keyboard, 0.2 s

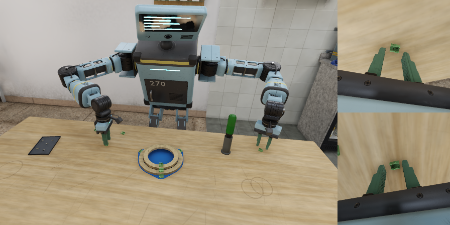R -303 625 851, 1 100 0, -4 0 -100, 34. L 494 621 829, 0 100 -1, -80 0 60, 34. Base. Camera 656, 1 47 88, 100 -2 0

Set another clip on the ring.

R> a1 f10
